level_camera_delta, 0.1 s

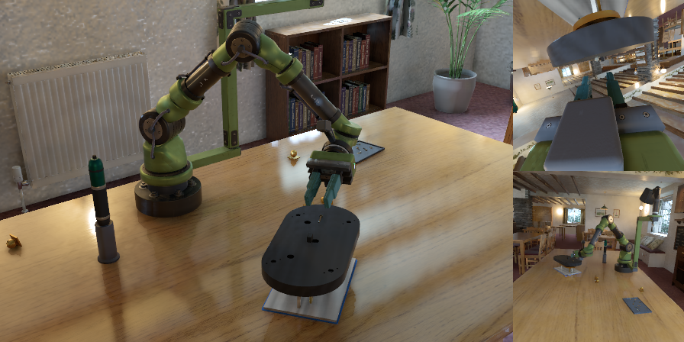R 117 573 1111, -37 33 -87, 91 -6 -41, 30. Camera 718, -1 42 91, 100 2 0

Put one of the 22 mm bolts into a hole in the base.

R511508503499490506500
